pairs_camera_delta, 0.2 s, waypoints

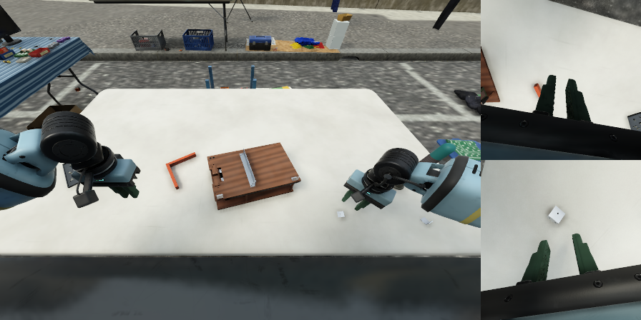R 379 144 584, 0 62 79, -72 -55 43, 34. L -301 90 467, 0 62 78, -100 0 0, 16. Base. Camera 604, 0 -62 -78

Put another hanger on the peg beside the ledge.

R: position x=-2 y=+5 z=-4 rotation rx=+0.0 ry=+6.8 rz=+8.6
